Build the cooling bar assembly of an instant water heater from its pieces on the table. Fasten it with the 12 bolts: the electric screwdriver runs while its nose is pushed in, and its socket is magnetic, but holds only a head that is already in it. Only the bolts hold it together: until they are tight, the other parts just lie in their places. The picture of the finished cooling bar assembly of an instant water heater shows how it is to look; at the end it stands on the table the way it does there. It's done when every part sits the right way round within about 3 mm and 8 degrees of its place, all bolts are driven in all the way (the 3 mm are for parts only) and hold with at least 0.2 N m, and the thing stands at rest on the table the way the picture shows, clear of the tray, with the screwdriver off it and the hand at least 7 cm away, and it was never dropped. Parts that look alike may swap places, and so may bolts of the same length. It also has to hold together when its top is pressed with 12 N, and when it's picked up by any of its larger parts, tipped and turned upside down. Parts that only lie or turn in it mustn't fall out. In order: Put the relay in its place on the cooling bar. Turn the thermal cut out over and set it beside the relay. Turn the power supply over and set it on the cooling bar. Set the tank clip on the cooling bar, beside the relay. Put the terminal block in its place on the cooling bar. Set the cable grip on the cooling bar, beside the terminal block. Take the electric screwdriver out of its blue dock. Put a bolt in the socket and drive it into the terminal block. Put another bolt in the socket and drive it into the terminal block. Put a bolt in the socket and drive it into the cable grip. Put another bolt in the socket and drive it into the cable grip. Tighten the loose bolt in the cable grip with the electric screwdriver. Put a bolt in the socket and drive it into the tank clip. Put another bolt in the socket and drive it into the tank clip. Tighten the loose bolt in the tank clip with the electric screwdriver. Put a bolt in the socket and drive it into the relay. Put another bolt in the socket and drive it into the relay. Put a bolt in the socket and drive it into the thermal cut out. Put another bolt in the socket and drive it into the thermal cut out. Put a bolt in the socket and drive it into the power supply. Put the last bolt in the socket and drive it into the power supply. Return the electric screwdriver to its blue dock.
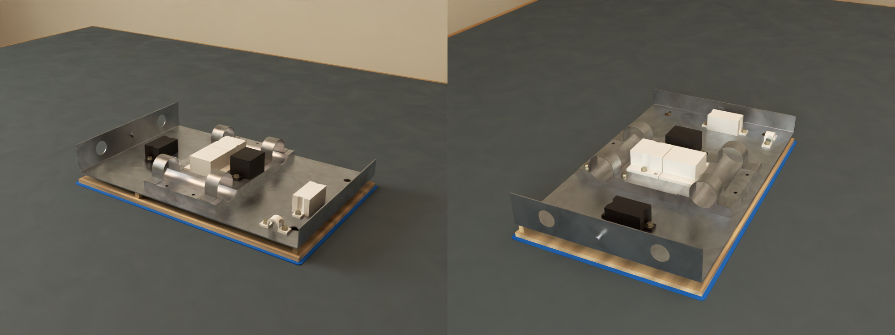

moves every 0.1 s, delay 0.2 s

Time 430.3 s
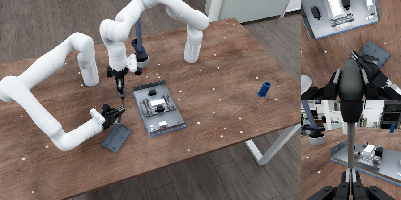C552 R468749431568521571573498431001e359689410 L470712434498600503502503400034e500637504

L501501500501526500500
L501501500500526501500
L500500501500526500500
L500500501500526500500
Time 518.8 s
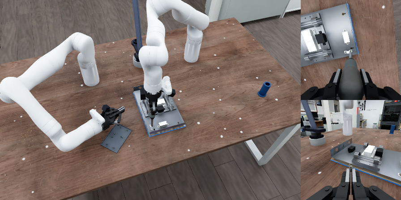C552 R468749432568519571572499431002e359691410 L506722414499600502508502400034e512637490

L466481518
L460483523e484500516
L455487525
L454491527
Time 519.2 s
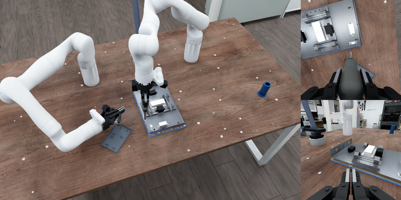C552 R468749432568519571573499431002e359691410 L496714419499600502509503400034e510636494

L458493525
L464494520
L475495514
L483498510
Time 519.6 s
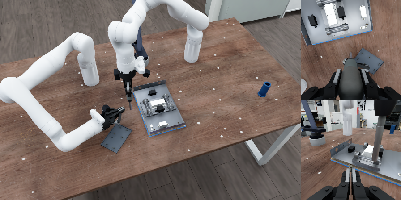C552 R468749432568519571573499431002e359691410 L477709430499600502508502400034e503636501

L491498505
L496499502
hold
hold
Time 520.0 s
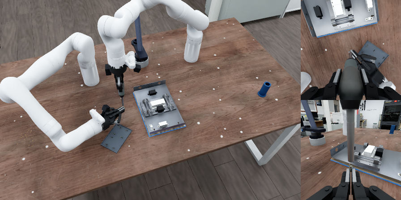C552 R468749432568519571572499431002e359691410 L469708435499600502509502400034e501638503

hold
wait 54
L501502500
L503505500
L503506500
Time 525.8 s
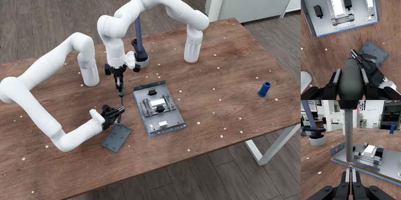C552 R468749432568519571572499431002e359691410 L469708435499600502508503400034e501638503

L501505500
L500504501
L500504501
hold
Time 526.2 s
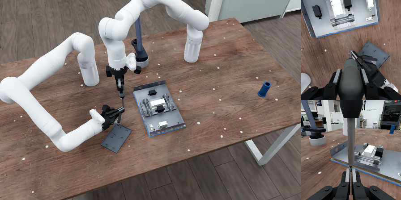C552 R468749432568519571572499431002e359691410 L470711435498600503508503400034e500637504

L500500501
L500500501
L499499500
L499499498
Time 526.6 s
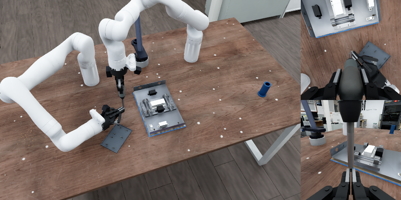C552 R468749432568519571572499431002e359691410 L470712435499600502508502400034e500637505

hold
L502499498
R501499500 L503499500
L502499501500505500500
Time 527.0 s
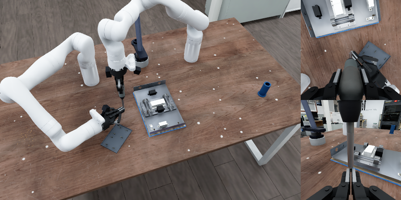C552 R468749431568519571572499431002e359690410 L470711435499600503508503400034e500638503

L499500501500511499500
L499501501500518499500
L500501501500524500500
L500500500500526501500
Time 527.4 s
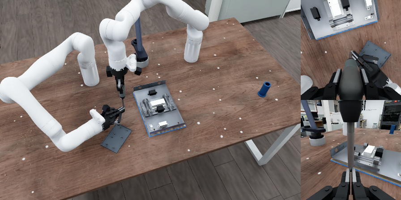C552 R468749432568519571573499431002e359690410 L470711435499600503501503400034e501637504

L500499500500526500500
L499499500500526500500e501499500
L500499501500527500500
L500499501500527500500
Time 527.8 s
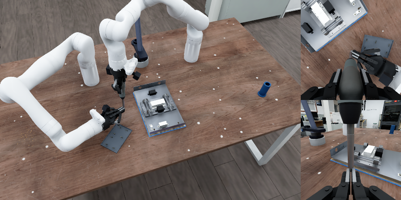C552 R468749431568519571572499431001e359690410 L471712434500600503465503406034e502636504

L500499501500526500500
L500500500501526500500
L501499500501526501500
L501500500501526501500
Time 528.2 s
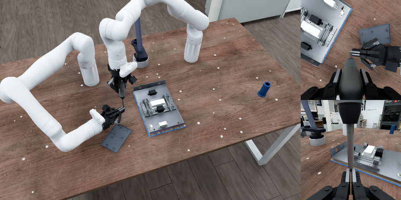C552 R468749432568519571573499431001e359690410 L471712433502600503428503430034e503634503

L500499500500526501500
L500500501500527500500
L500500500500527500500
L500500500500526500500
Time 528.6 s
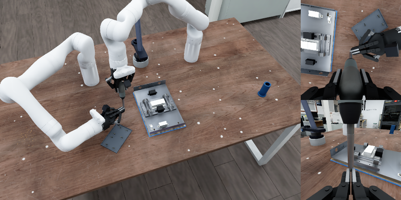C552 R468749432568519571573499431001e359690410 L471712432502600502409503459034e505633503

L500501500501525500500
L500501500500516500500e500500500
L500500500500506500500
hold
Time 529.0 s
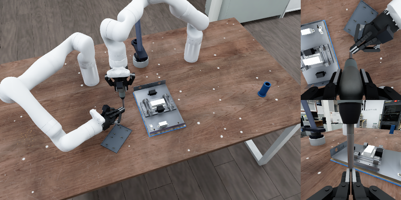C552 R468749431568519571572499431001e359690410 L470712431503600501400503500034e507632502

hold
hold
hold
hold
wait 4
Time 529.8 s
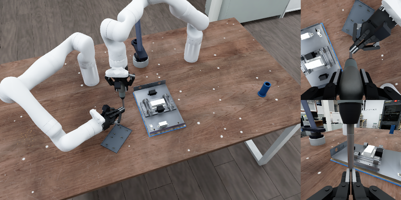C552 R468749431568519571572499431001e359690410 L470712431503600501400503501034e507632502

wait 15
R500500500500500500514
R500500500500500500504
hold
hold
L500498500
R499500499 L500497500
